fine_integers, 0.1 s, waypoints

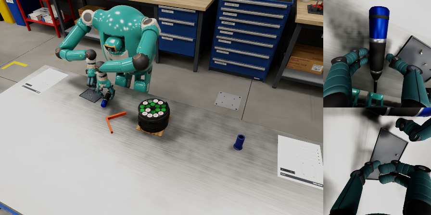R 336 -86 38, 31 10 -95, 91 27 32, 0, tips 0 0 146, 12 11 108, -12 11 109. L 365 39 24, 1 0 -100, 29 -96 0, 41, tips 0 30 145, 12 -28 146, -12 -29 147. Base. Camera 1305 875 1007, -68 -31 -67, -41 91 -1
33560,-8580,3805,17495,23444,3919,0,0,-18,14601,1151,1098,10822,-1152,1067,10858,36482,3901,2439,31073,4596,233,4118,0,2971,14545,1151,-2833,14620,-1152,-2881,14656,0,0,0

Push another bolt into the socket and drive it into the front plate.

33650,-8501,3710,17409,23347,3954,0,0,11,14587,1152,1158,10857,-1151,1052,10892,36494,3890,2532,31120,4605,323,4137,0,2987,14544,1152,-2853,14618,-1152,-2882,14654,-1,39,1
